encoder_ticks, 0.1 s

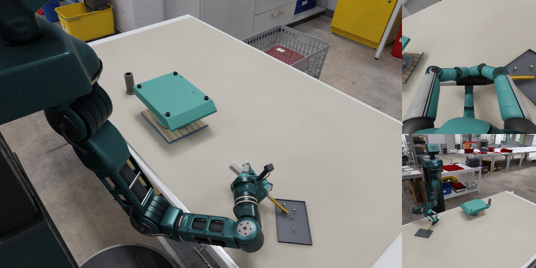R joints 57 16 92 100 -105 80, 475 -178 83, 76 42 -50, -8 -70 -71, 15, tips 0 -7 143, 6 4 144, -28 16 153. Torso joints 546. Base. Camera -33 -556 813, 46 59 -67, 79 -61 1
2692,2229,3093,3180,854,2953,15,0,-7,143,6,4,144,-28,16,153,546,0,0,2048

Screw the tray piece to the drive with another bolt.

2696,2238,3076,3179,849,2946,0,0,-1,140,-8,-4,133,12,-7,126,546,0,0,2048
